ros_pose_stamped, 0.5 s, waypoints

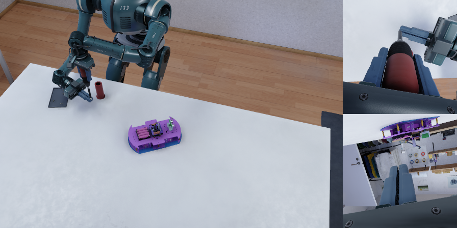R 498 68 97, 9 97 -20, -100 9 0, 2. L 499 78 253, 0 1 -100, -9 -100 -1, 35. Base. Camera 1404 1029 1378, -59 -32 -74, -48 88 0
right_pose: {position: {x: 0.4979, y: 0.0679, z: 0.0971}, orientation: {x: -0.523, y: 0.574, z: 0.425, w: 0.466}}
right_gripper: {position: 0.0016}
left_pose: {position: {x: 0.4991, y: 0.0779, z: 0.2527}, orientation: {x: -0.999, y: 0.043, z: 0.001, w: 0.005}}
left_gripper: {position: 0.0354}
base: {forward: 0.0000, left: 0.0000, turn_left: 0.000}

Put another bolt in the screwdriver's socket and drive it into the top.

right_pose: {position: {x: 0.4979, y: 0.0678, z: 0.0977}, orientation: {x: -0.523, y: 0.574, z: 0.426, w: 0.466}}
right_gripper: {position: 0.0000}
left_pose: {position: {x: 0.4986, y: 0.0769, z: 0.2445}, orientation: {x: -0.994, y: 0.107, z: 0.001, w: 0.006}}
left_gripper: {position: 0.0001}
base: {forward: 0.0000, left: 0.0001, turn_left: 0.000}
